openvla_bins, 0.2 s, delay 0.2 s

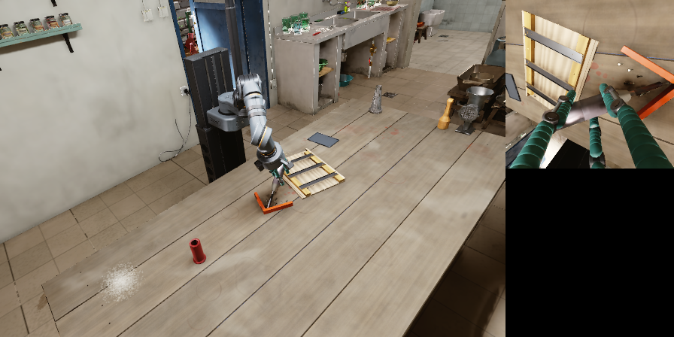R 123 32 1307, 31 49 81, 7 84 -54, 52. Base. Camera 1657, -10 -81 -58

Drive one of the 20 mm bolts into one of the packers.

137 133 120 131 147 142 25 128 128 128
